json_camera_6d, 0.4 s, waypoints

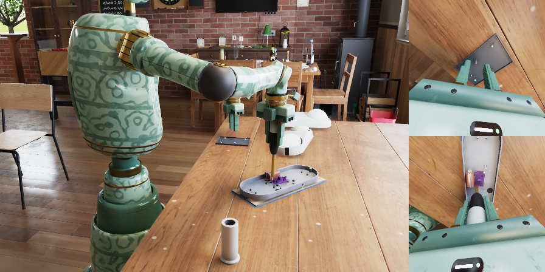R 224 14 1120, 3 95 32, 72 21 -66, 30. L 136 -39 1604, 5 94 33, 40 28 -87, 30. Base. Camera 542, -2 -95 -32
{"right": {"position": [0.224, 0.014, 1.120], "rotation": [0.694, -0.249, 0.675, 0.719, 0.207, -0.663], "gripper": 0.030}, "left": {"position": [0.136, -0.039, 1.604], "rotation": [0.914, -0.174, 0.367, 0.403, 0.281, -0.871], "gripper": 0.030}, "base": [0.000, 0.000, 0.000]}

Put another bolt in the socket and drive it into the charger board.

{"right": {"position": [0.226, 0.015, 1.117], "rotation": [0.694, -0.250, 0.675, 0.719, 0.207, -0.663], "gripper": 0.000}, "left": {"position": [0.136, -0.039, 1.604], "rotation": [0.914, -0.174, 0.367, 0.403, 0.281, -0.871], "gripper": 0.030}, "base": [0.000, 0.000, 0.000]}
